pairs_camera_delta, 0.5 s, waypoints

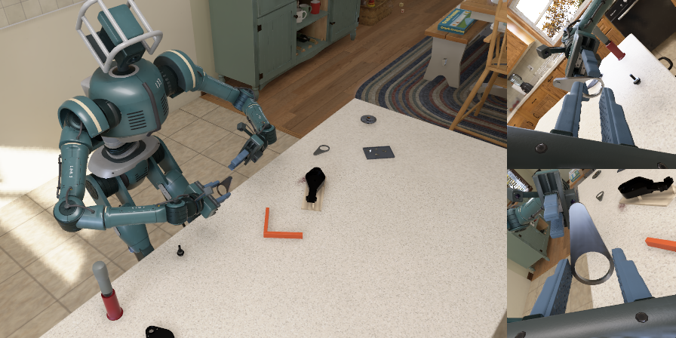R -105 69 1602, 58 -28 77, 68 69 -26, 45. L -67 -16 1672, -58 53 -62, -37 51 78, 19. Base. Camera 1199, -4 -79 -61

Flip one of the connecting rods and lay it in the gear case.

R: position x=+0 y=-42 z=+14 rotation rx=+14.3 ry=+4.2 rz=-4.0 grip=-10 | L: position x=-16 y=+28 z=-7 rotation rx=-0.9 ry=+0.8 rz=+1.4 grip=-1
